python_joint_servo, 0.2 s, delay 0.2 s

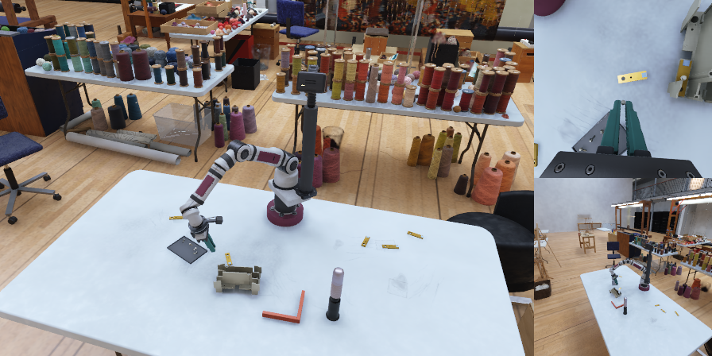R joints -15 53 76 -24 83 19, 401 106 64, -32 -8 -94, 44 87 -22, 8. Camera 774 1251 1174, -40 -73 -55, -88 48 0
arm.servo_j([-0.256, 0.928, 1.319, -0.411, 1.456, 0.329])
arm.gripper.move(0.008)

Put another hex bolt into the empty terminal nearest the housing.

arm.servo_j([-0.232, 0.894, 1.473, -0.181, 1.289, -0.036])
arm.gripper.move(0.000)
